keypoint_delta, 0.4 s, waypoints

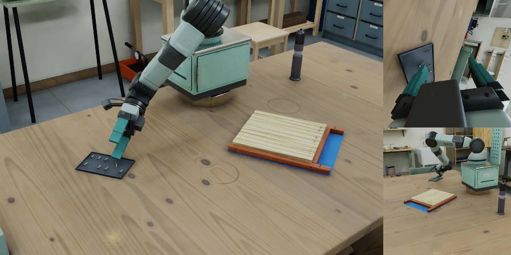R -215 703 1101, -30 46 -83, 9 -86 -51, 94. Camera 778, 0 50 87, 100 0 0

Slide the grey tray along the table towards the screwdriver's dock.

R489496488536510497468506511
